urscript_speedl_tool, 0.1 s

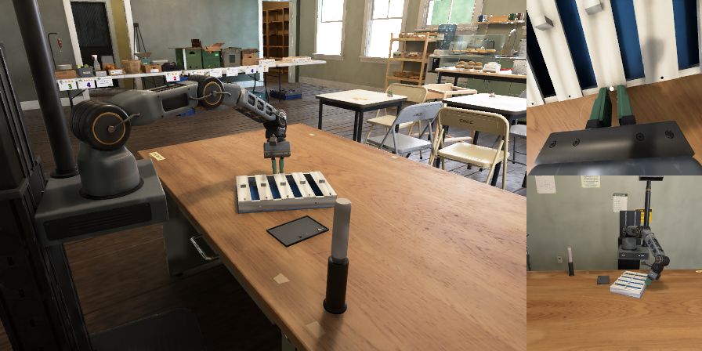R 46 467 1183, 4 90 -43, -100 2 -6, 13. Base. Camera 514, -1 38 93, 100 2 0

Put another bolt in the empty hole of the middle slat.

speedl(in_tool([0.006, -0.001, -0.013, 0.00, 0.00, 0.00]), a=5)
rq_move(198)
set_base([0.000, 0.000, 0.00])
